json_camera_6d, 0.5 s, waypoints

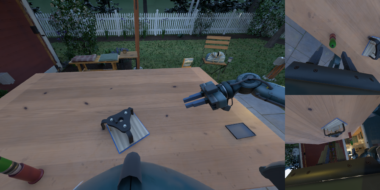R 194 33 436, -87 36 35, -2 67 -74, 21. L -418 125 224, 0 75 66, 83 -36 42, 60. Base. Head -5 41. Camera 503, 0 -75 -66
{"right": {"position": [0.194, 0.033, 0.436], "rotation": [0.499, 0.651, 0.572, -0.025, 0.670, -0.742], "gripper": 0.021}, "left": {"position": [-0.418, 0.125, 0.224], "rotation": [-0.552, -0.549, 0.628, 0.834, -0.361, 0.418], "gripper": 0.060}, "base": [0.000, 0.000, 0.000], "head": [-0.083, 0.717]}

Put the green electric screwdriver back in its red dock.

{"done": true}
